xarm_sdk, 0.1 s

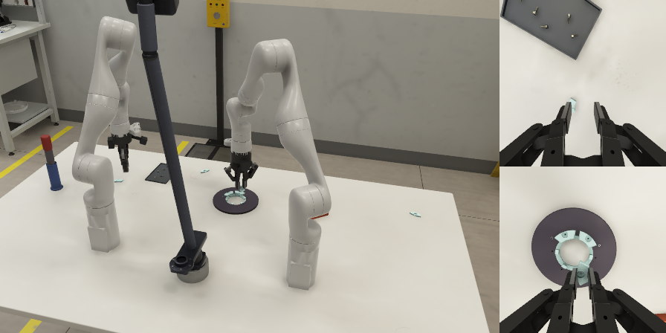R 418 -45 87, 0 0 -100, 56 -83 0, 16. L 424 436 92, 0 -1 -100, -90 -44 0, 34. Camera -1001 -411 991, 85 20 -49, 24 -97 2
right.set_servo_cartesian([417.5, -44.8, 87.0, 179.8, 0.0, 34.1])
right.set_gripper_position(159)
left.set_servo_cartesian([423.7, 435.7, 91.8, 179.8, -0.5, -63.6])
left.set_gripper_position(343)

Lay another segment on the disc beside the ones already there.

right.set_servo_cartesian([402.6, -3.0, 82.0, 180.0, -0.4, 30.6])
right.set_gripper_position(64)
left.set_servo_cartesian([421.0, 479.4, 84.8, 180.2, -0.2, -59.1])
